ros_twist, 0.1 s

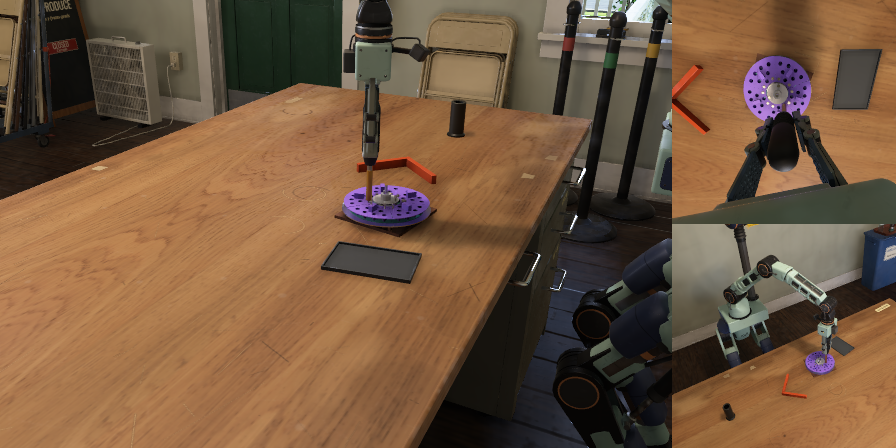R 572 283 148, 0 0 -100, -42 91 0, 32. Base. Camera 110 1312 509, 42 -81 -42, -89 -46 1

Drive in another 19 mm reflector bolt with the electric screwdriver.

twist: {linear: {x: 0.000, y: 0.000, z: 0.000}, angular: {x: 0.00, y: 0.00, z: 0.00}}
gripper: {position: 0.000}
cmd_vel: {linear: {x: 0.000, y: 0.000}, angular: {z: 0.00}}
